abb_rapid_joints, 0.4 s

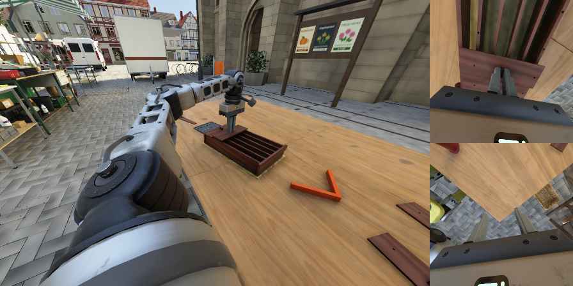R joints 148 61 -110 105 -55 113 -14, 331 -297 1031, 0 0 -100, 87 -49 0, 56. L joints 110 78 -101 67 -90 100 -85, 404 582 849, 0 0 -100, -96 -26 0, 7. Torso joints 231. Base. Head 64 31. Camera 80 81 1128, 38 77 -51, 90 -44 0
T_ROB_R: MoveAbsJ [148.2,61.5,-110.1,105.3,-54.9,113.2,-14.3], vmax, fine, tool0;
T_ROB_R: g_MoveTo 56.1;
T_ROB_L: MoveAbsJ [110.0,77.5,-100.9,67.1,-89.6,99.7,-85.5], vmax, fine, tool0;
T_ROB_L: g_MoveTo 6.7;
Set_torso [230.7];
Set_base [0.0,0.0,0.0];
Set_head [64.0,30.8];

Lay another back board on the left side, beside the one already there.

T_ROB_L: MoveAbsJ [108.9,77.9,-101.1,67.5,-89.2,98.3,-85.4], vmax, fine, tool0;
T_ROB_L: g_MoveTo 0.0;
Set_base [-0.1,0.0,0.0];
